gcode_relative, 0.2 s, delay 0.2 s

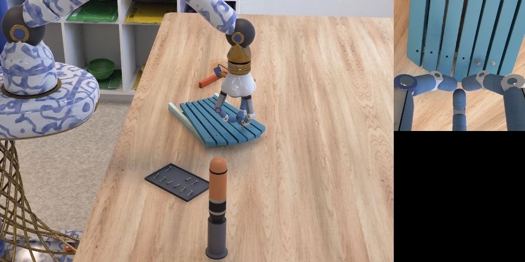R 617 -8 76, 0 0 -100, 98 18 0, 9, tips 0 -12 132, 11 6 133, -11 6 133. Base. Camera 632 -1567 903, -7 87 -48, 100 8 0

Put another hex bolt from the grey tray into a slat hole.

G91 G1 X-12.6 Y-29.2 Z0.5 A0.1 B-0.3 C14.8 S8.4
